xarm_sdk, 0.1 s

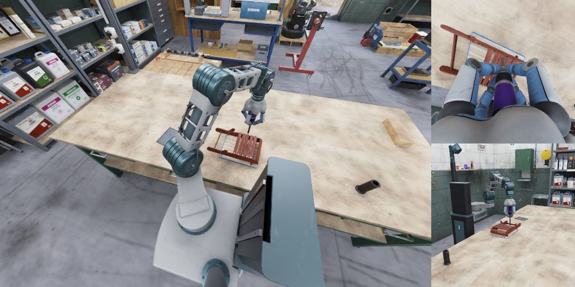R -86 -518 194, -1 -2 -100, -91 40 0, 20, tips 0 -20 155, 20 0 155, 0 19 155, -19 0 154. Base. Head -75 54. Camera -41 92 774, 15 -57 -81, -97 -26 0
arm.set_servo_cartesian([-86.2, -517.6, 194.1, 179.9, -1.4, -113.8])
arm.set_gripper_position(106)
arm.move_thumb(0.0, -19.8, 155.2)
arm.move_index(19.7, 0.0, 155.5)
arm.move_middle(0.0, 19.1, 155.3)
arm.move_ring(-19.4, 0.0, 154.3)
base.move(0.0, 0.0, 0.0)
head.move(-75.0, 54.0)

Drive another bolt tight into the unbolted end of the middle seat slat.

arm.set_servo_cartesian([-86.5, -518.8, 192.5, 179.9, -1.4, -113.8])
arm.set_gripper_position(25)
arm.move_thumb(0.0, 5.8, 139.4)
arm.move_index(-18.3, -10.0, 126.5)
arm.move_middle(0.0, -9.9, 136.3)
arm.move_ring(16.5, -10.0, 128.3)
base.move(0.1, 0.0, 0.0)
